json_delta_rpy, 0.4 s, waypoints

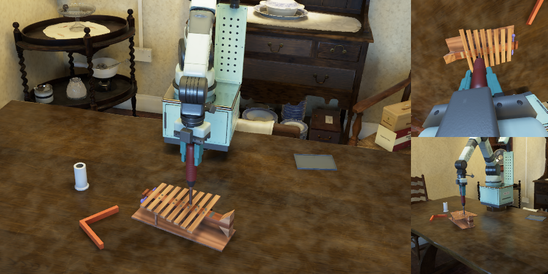R 443 64 236, 1 0 -100, -25 -97 0, 32. Camera 1684 339 1072, -84 -16 -51, -21 98 4

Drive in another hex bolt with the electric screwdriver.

{"arm": {"position": {"x": -4.5, "y": 0.4, "z": -8.2}, "rotation": {"roll": -0.1, "pitch": -0.2, "yaw": 0.0}, "grip": 0.00}}
